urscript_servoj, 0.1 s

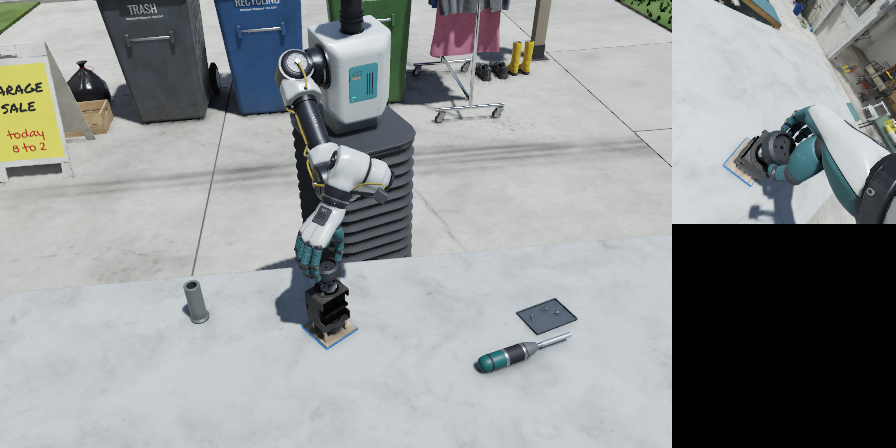R joints 52 1 79 -32 -105 48, 598 -324 954, -1 1 -100, 45 -89 -2, 56, tips 15 12 124, 21 84 125, 4 83 125, -13 79 122, -28 80 109. Torso joints 288. Base. Camera 1513 -626 1750, -77 28 -58, 38 92 -6
servoj([0.9032, 0.0111, 1.3760, -0.5667, -1.8325, 0.8400])
rq_move(105)
set_thumb([0.015, 0.012, 0.124])
set_index([0.021, 0.084, 0.125])
set_middle([0.004, 0.083, 0.125])
set_ring([-0.013, 0.079, 0.122])
set_little([-0.028, 0.080, 0.109])
set_torso([0.288])
set_base([0.000, 0.000, 0.0000])

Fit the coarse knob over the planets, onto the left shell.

servoj([0.8763, 0.0113, 1.3914, -0.5548, -1.8019, 0.8041])
rq_move(145)
set_thumb([0.015, 0.020, 0.123])
set_index([0.021, 0.080, 0.125])
set_middle([0.004, 0.079, 0.124])
set_little([-0.028, 0.081, 0.109])
set_base([0.000, 0.000, 0.0003])
